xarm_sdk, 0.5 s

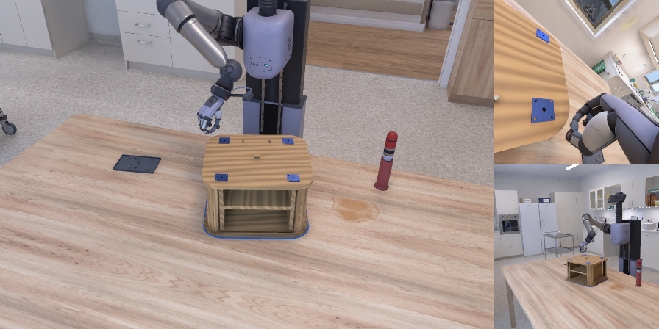R 476 -52 198, -1 0 -100, 87 -49 -1, 0, tips 15 34 90, 16 45 91, 6 37 59, -8 34 53. Base. Camera 1616 436 912, -79 -25 -56, -31 95 1
arm.set_servo_cartesian([475.7, -52.3, 198.2, -179.5, 0.1, 60.7])
arm.set_gripper_position(0)
arm.move_thumb(14.6, 34.0, 89.8)
arm.move_index(15.8, 45.4, 90.9)
arm.move_middle(5.7, 37.0, 58.6)
arm.move_ring(-8.4, 34.5, 52.7)
base.move(0.0, 0.0, 0.0)

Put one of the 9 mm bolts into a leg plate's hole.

arm.set_servo_cartesian([476.7, -29.3, 197.3, -180.2, 0.0, 61.3])
arm.move_thumb(14.7, 35.2, 89.0)
arm.move_index(15.8, 44.6, 90.5)
arm.move_middle(5.7, 37.0, 58.7)
arm.move_ring(-8.4, 34.9, 51.9)
base.move(-0.1, 0.1, 0.0)
